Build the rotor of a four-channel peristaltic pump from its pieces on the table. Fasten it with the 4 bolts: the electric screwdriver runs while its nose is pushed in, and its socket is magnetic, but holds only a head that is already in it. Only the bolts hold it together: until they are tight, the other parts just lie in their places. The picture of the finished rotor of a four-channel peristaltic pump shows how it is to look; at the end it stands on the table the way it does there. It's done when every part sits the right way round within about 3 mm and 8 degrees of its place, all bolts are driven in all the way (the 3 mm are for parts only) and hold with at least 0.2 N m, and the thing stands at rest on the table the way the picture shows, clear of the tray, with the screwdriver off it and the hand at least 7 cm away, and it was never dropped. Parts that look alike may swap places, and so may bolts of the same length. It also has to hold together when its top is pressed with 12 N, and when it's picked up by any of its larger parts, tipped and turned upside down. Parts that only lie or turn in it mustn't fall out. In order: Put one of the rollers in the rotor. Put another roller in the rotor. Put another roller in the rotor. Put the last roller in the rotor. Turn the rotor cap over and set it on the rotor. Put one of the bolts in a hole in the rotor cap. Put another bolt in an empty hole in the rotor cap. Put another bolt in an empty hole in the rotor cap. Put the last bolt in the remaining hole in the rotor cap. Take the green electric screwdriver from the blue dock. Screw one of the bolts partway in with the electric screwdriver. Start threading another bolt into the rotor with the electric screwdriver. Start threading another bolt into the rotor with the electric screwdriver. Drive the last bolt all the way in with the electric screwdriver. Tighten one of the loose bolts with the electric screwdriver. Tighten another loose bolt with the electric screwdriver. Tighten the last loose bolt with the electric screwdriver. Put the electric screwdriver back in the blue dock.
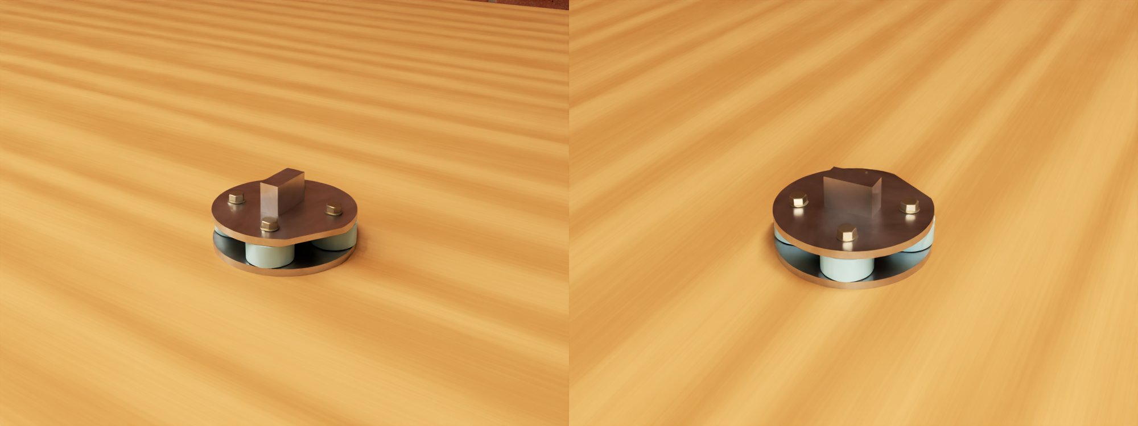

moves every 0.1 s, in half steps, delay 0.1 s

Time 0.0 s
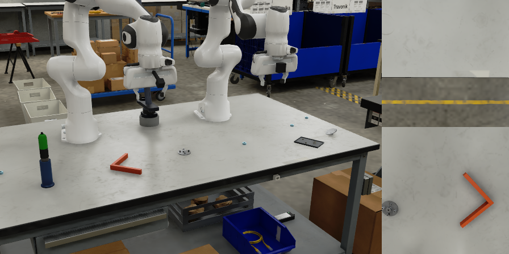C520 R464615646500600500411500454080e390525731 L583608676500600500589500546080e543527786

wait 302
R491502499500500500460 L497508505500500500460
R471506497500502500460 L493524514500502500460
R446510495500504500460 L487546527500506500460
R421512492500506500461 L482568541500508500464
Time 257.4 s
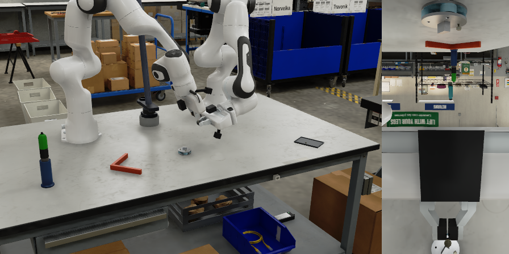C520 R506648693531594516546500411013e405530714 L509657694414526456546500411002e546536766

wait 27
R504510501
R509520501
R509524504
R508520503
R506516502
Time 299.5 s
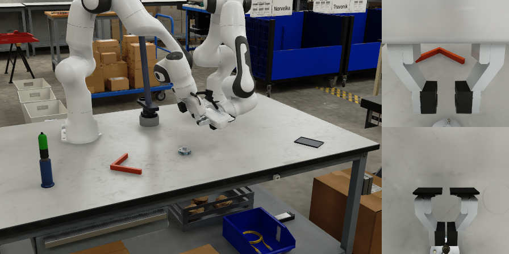C520 R507651693530594515546500411013e409531718 L509657694414526456454500589002e542535766

R506514502
R504508501
hold
hold
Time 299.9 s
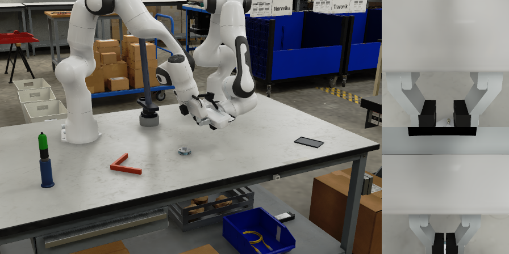C520 R509654693530594515546500411013e412533718 L509657694414526456454500589002e542535766

R500500500500500500487
hold
hold
hold
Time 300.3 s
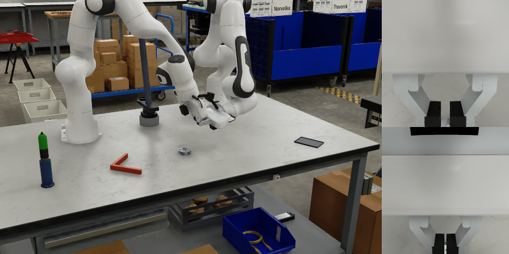C520 R509654693530594515546500411006e412533718 L509657694414526456454500589002e542535766

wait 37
L500500500500500500514
L500500500500500500508
hold
hold
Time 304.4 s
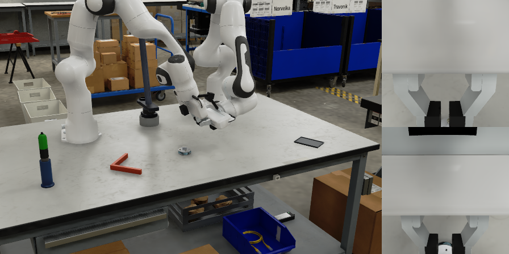C520 R509654693530594515546500411006e412533718 L509657694414526456454500589016e542535765

hold
hold
L502498501
L516494508
L534490518
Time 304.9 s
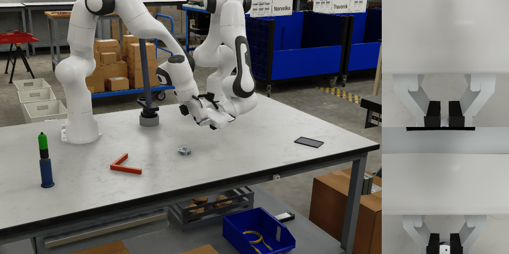C520 R509654693530594515546500411006e412533718 L510657694414526456454500589010e542535766

L560490521501502498500
L582490522501504498500
R497504498497496501500 L597492517501508496500
R495510497494488501500 L600496512502512494500
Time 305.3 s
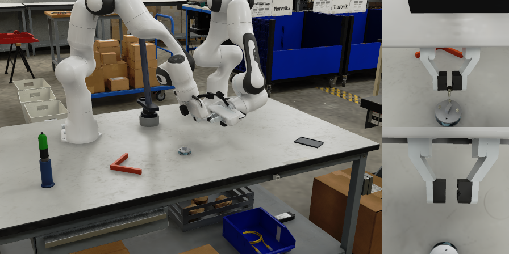C520 R509654693530594515546500411006e412533718 L524655699414528457456500590010e545534769

R493514496492480502500 L601500508503514492500
R495514497491472503500 L602504506503514492500
R496512499489468502500 L605506506502514494500
R496512499488466504500 L606508504502514494500
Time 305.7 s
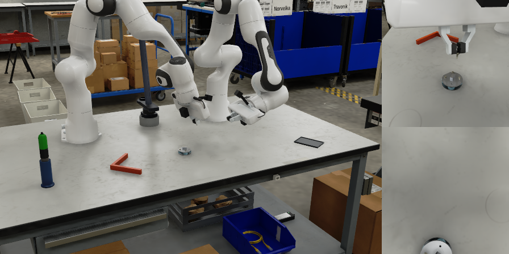C520 R508656693526595514561495421006e413534717 L545655701412533467465501594010e552535769

R495512497488464504500 L606508504502514494500
R495510497488464504500 L603508505502514497500
R497510498489464502500 L599508504502514497500
R498510499491464503500 L592506504502514497500
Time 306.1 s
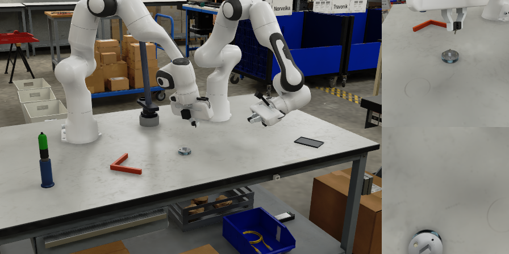C520 R506659692521597511580490441006e415534716 L568656702410537477475501597010e561541765

R497510498492466504500 L577504504502512497500
R497508498491466503500 L561504503501510498500
R494508498491464503500 L542504499
R496508499491464506500 L529504500500502500500
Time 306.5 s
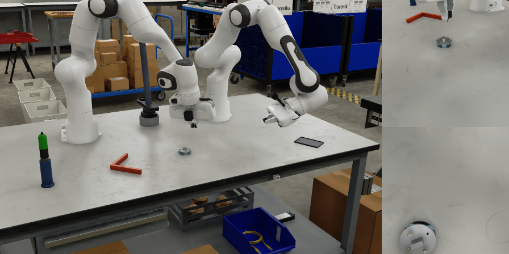C520 R506661692515598509593489465006e416535715 L583657703409539485483500599010e568547761

R497508498494464506500 L514502500
R497510498494464506500
R496510495494464506500
R498508496494464506500
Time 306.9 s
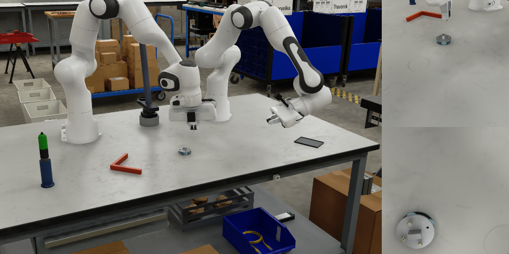C520 R505663691509599507599492493006e417536715 L586658703409539485484500599010e570549760

R497508498494464506500e508504503
R497510498495464504500
R497510498496464507500
R497510498497464508500
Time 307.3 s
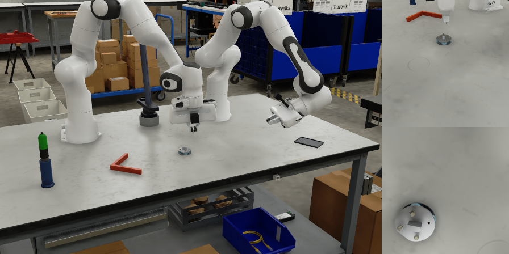C520 R504665690503600505598496521006e419537714 L586658703409539485484500599010e570549760

R498508499498464506500
R497510498498464506500
R497510498498464506500
R497508501498464506500
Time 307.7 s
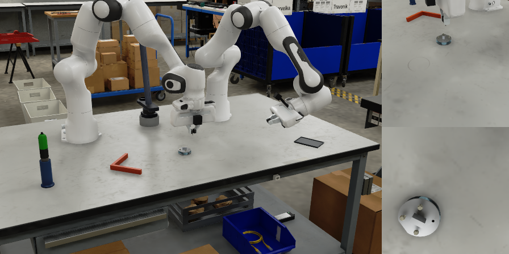C520 R504667690497600503588501547006e421539713 L586658703409539485484500599010e570549760

R496508499498464506500
R496508499500464507500
R497510498500464510500
R497510498502464508500
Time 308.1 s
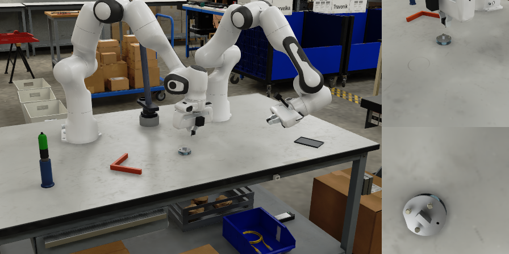C520 R503669690491600501572506569006e422540712 L586658703409539485484500599010e570549760

R495510497502464508500e509508501
R497508498502464508500
R498508499502464508500
R497510498502464508500
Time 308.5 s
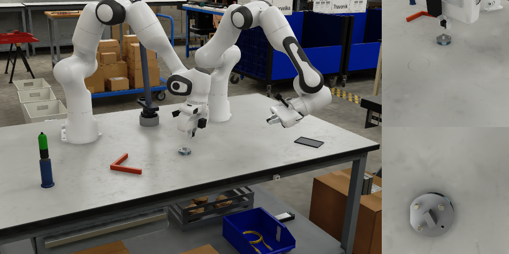C520 R502671689485599498549509587006e424541711 L586658703409539485484500599010e570549760

R497510498503464509500
R498508499504464508500
R497508498506466509500
R495508497505466511500
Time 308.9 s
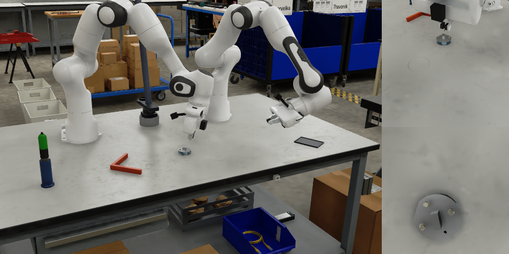C520 R501673689479598496523509597006e426543710 L586658703409539485484500599010e570549760

R497508498505464511500
R498508499506464509500
R496512499508466510500
R498512499508466510500
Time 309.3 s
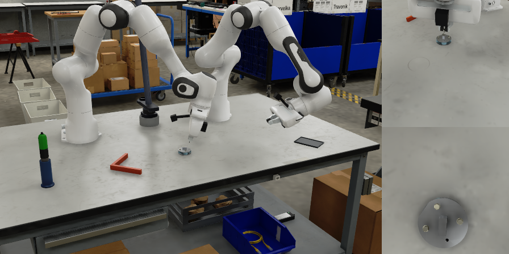C520 R501675688473596494496505600006e427545708 L586658703409539485484500599010e570549760

R498512499506472509500
R497516498504480508500
R498520499502488504500e513512502
R500520500
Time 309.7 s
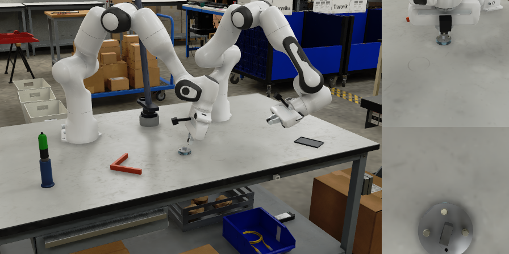C520 R500678688468595492477500597006e430548707 L586658703409539485484500599010e570549760

R500512500500498500500
R498504499
hold
hold
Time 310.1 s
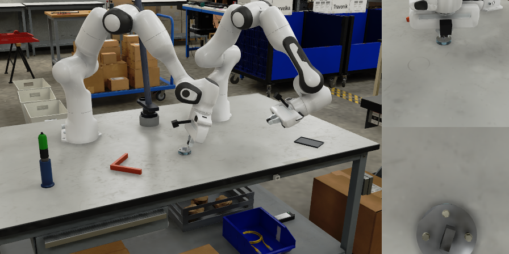C520 R500680688468595492475500597006e431549707 L586658703409539485484500599010e570549760

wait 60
R502504501
R502508504500498500500
R502510504
R501508503499498497500
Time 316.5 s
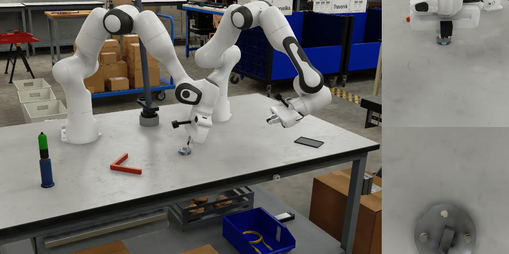C520 R500681688468595492474500597006e432550707 L586658703409539485484500599010e570549760

R500508500
hold
R500504500
hold
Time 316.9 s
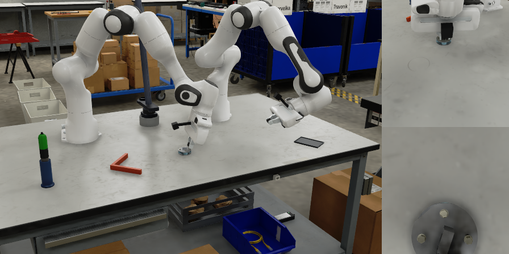C520 R500682688470595491474501596006e432550707 L586658703409539485484500599010e570549760

R500502500
R500504500
hold
R498504499
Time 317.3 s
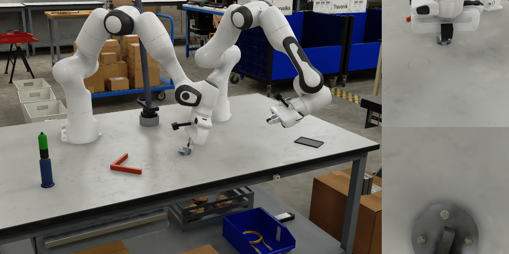C520 R500683688470595491474500597006e432551707 L586658703409539485484500599010e570549760

R501504498
R501506498
hold
hold
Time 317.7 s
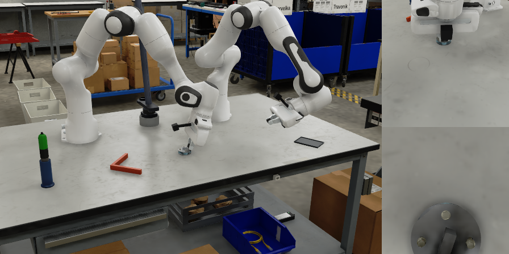C520 R501684688470595491474500597006e433551706 L586658703409539485484500599010e570549760

hold
hold
hold
hold
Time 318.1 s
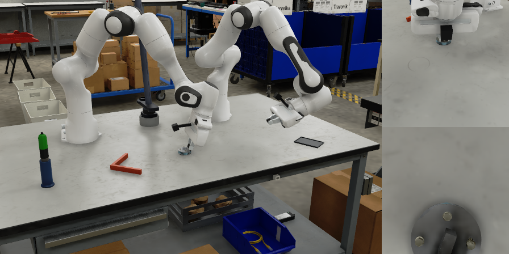C520 R501684688470595491474501597006e433551706 L586658703409539485484500599010e570549760

hold
hold
hold
hold
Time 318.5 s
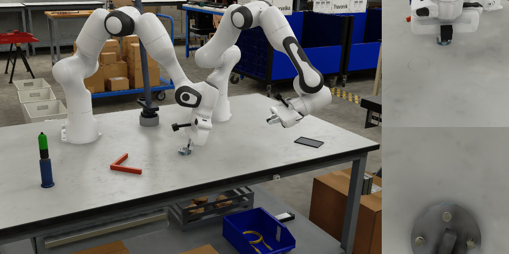C520 R501684688470595491474501596006e433551706 L586658703409539485484500599010e570549760

hold
hold
hold
hold
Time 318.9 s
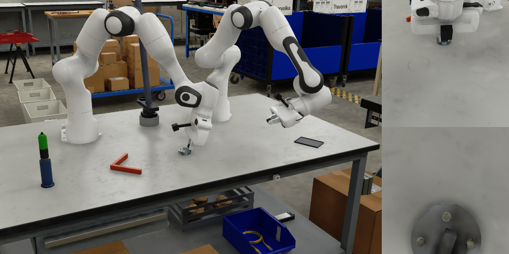C520 R501684688470595491474501596006e433551706 L586658703409539485484500599010e570549760

hold
hold
hold
hold
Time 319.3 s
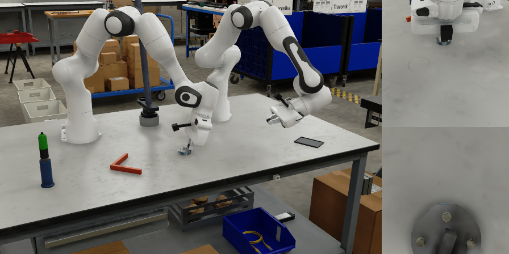C520 R501684688470595491474501596006e433551706 L586658703409539485484500599010e570549760

hold
hold
hold
hold
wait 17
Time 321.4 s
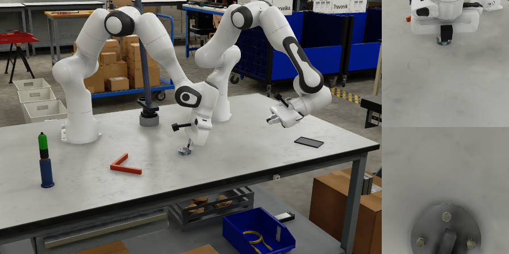C520 R501684688470595491474500597006e433551706 L586658703409539485484500599010e570549760

hold
hold
hold
hold
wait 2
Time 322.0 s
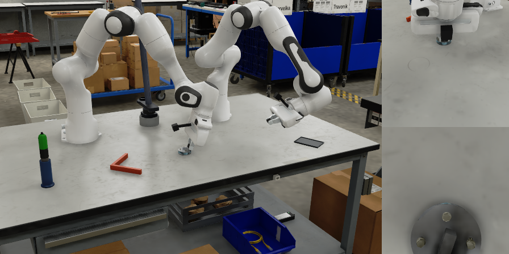C520 R501684688470595491474500597006e433551706 L586658703409539485484500599010e570549760

hold
hold
hold
hold
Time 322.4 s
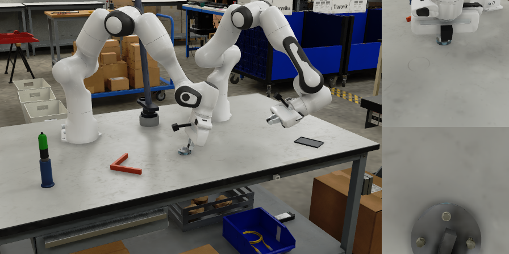C520 R501684688470595491474500597006e433551706 L586658703409539485484500599010e570549760

hold
hold
hold
hold
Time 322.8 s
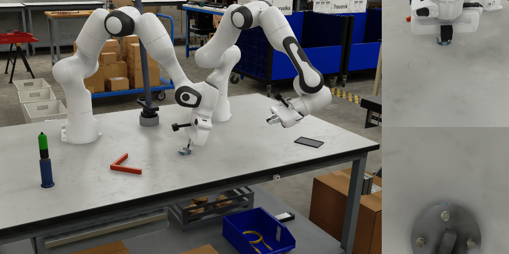C520 R501684688470595491474500597006e433551706 L586658703409539485484500599010e570549760

hold
hold
hold
hold
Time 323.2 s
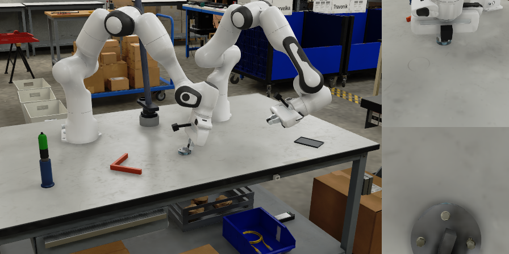C520 R501684688470595491474500597006e433551706 L586658703409539485484500599010e570549760

hold
hold
hold
hold
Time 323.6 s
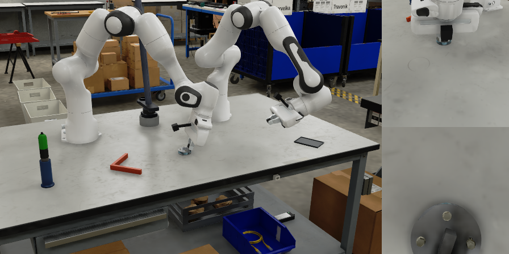C520 R501684688470595491474500597006e433551706 L586658703409539485484500599010e570549760

hold
hold
hold
hold
hold
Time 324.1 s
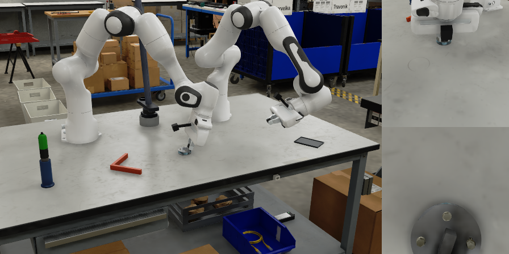C520 R501684688470595491474500597006e433551706 L586658703409539485484500599010e570549760

hold
hold
hold
hold
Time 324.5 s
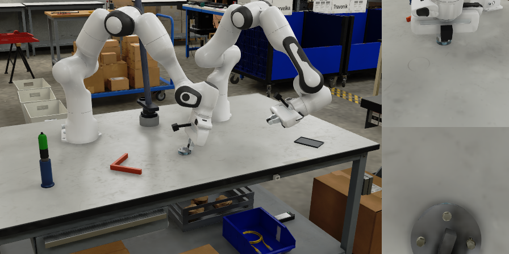C520 R501684688470595491474500597006e433551706 L586658703409539485484500599010e570549760

hold
hold
hold
hold
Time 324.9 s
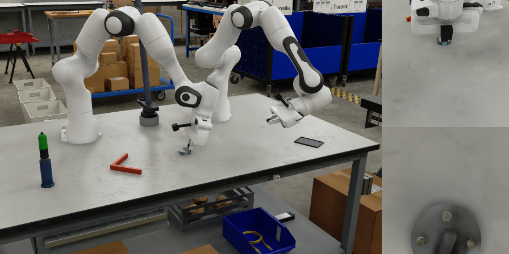C520 R501684688470595491474500597006e433551706 L586658703409539485484500599010e570549760

hold
hold
hold
hold
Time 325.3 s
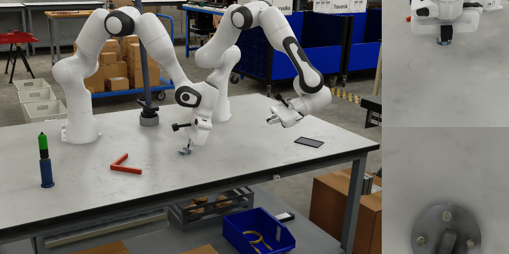C520 R501684688470595491474500597006e433551706 L586658703409539485484500599010e570549760

hold
hold
hold
hold
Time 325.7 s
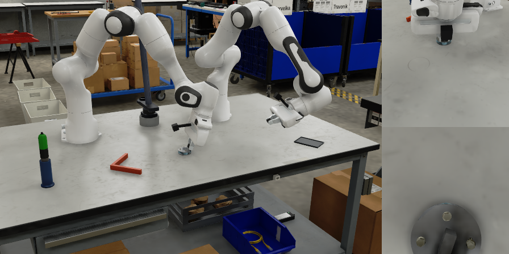C520 R501684688470595491474500597006e433551706 L586658703409539485484500599010e570549760

hold
hold
hold
hold
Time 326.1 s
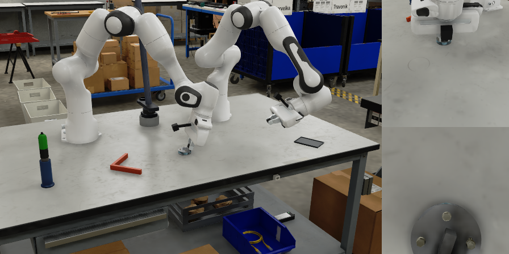C520 R501684688470595491474500597006e433551706 L586658703409539485484500599010e570549760

hold
hold
hold
hold
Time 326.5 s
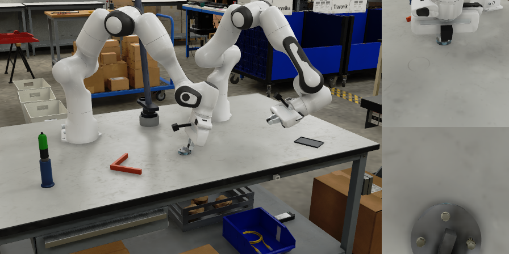C520 R501684688470595491474500597006e433551706 L586658703409539485484500599010e570549760

hold
hold
hold
hold
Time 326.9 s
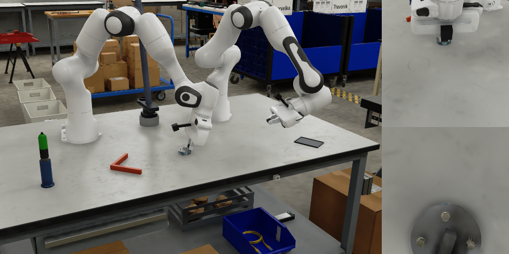C520 R501684688470595491474500597006e433551706 L586658703409539485484500599010e570549760

hold
hold
hold
hold
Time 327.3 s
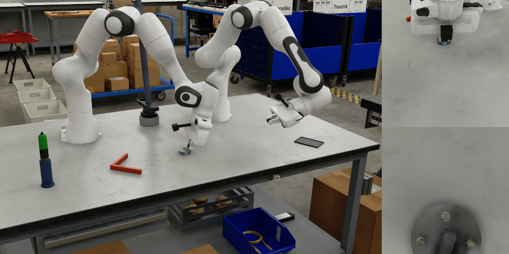C520 R501684688470595491474500597006e433551706 L586658703409539485484500599010e570549760

hold
hold
hold
hold
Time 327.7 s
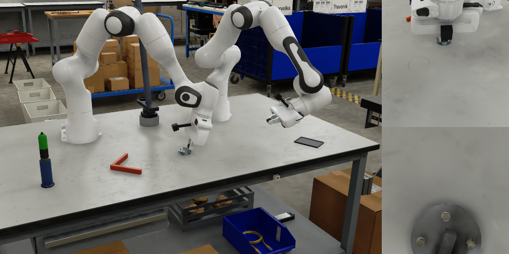C520 R501684688470595491474500597006e433551706 L586658703409539485484500599010e570549760

hold
hold
hold
hold
hold
